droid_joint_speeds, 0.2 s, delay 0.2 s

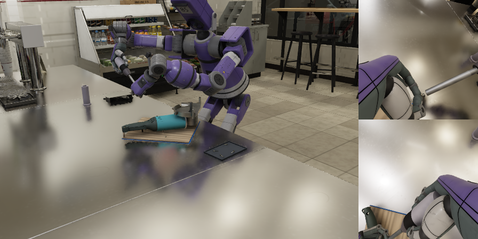R joints 130 61 -76 106 97 -82 134, 549 -174 253, 20 81 -55, 28 -58 -76, 29, tips 15 24 124, 24 67 125, 6 68 125, -10 43 55. L joints 96 11 -34 69 75 -93 39, 573 -38 156, -60 -52 -60, -80 42 43, 0, tips 18 -39 106, 19 -51 108, 7 -45 63, -10 -43 56. Torso joints 311. Base. Camera 1630 1075 572, -72 -60 -34, -63 77 -2

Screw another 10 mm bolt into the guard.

[0.00, 0.00, 0.00, 0.00, 0.00, 0.00, 0.00, 0.85, 0.000, 0.000, 0.000, 0.000, 0.000, 0.000, 0.000, 0.000, 0.000, 0.000, 0.000, 0.000, 0.00, 0.00, 0.00, 0.00, 0.00, 0.00, 0.00, 1.00, 0.000, 0.000, 0.000, 0.000, 0.000, 0.000, 0.000, 0.000, 0.000, 0.000, 0.000, 0.000, 0.000, 0.000, 0.000, 0.00]
